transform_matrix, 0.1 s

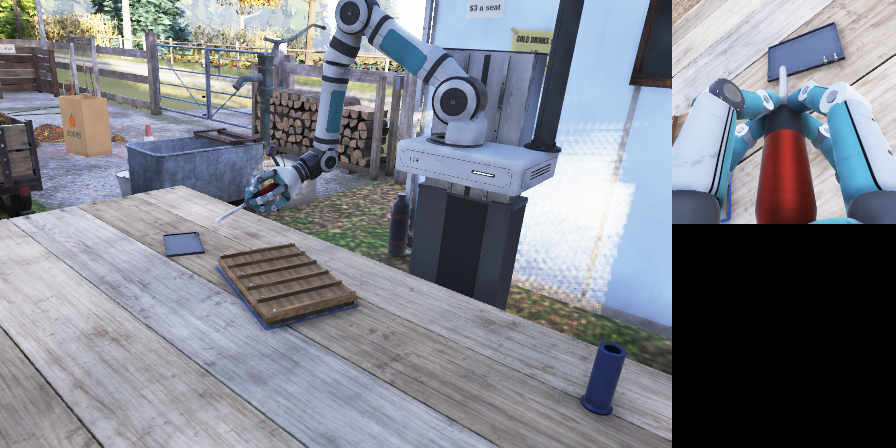R 355 -447 873, 87 -28 -41, -44 -4 -90, 19, tips 0 -19 145, 17 -6 145, 10 14 145, -10 13 145, -16 -6 146. Base. Camera 1223 552 1293, -73 -59 -34, -64 77 5
matrix: -0.236 -0.440 0.866 0.355 -0.959 -0.038 -0.280 -0.447 0.156 -0.897 -0.413 0.873; gripper: 0.019; thumb: 0.000 -0.019 0.145; index: 0.017 -0.006 0.145; middle: 0.010 0.014 0.145; ring: -0.010 0.013 0.145; little: -0.016 -0.006 0.146
base: 0.000 0.000 0.000

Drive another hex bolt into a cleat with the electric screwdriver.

matrix: -0.320 -0.466 0.825 0.345 -0.911 -0.086 -0.402 -0.469 0.259 -0.881 -0.397 0.863; gripper: 0.004; thumb: 0.001 0.005 0.129; index: -0.014 0.002 0.122; middle: -0.004 -0.006 0.129; ring: 0.006 -0.012 0.123; little: 0.013 -0.001 0.125
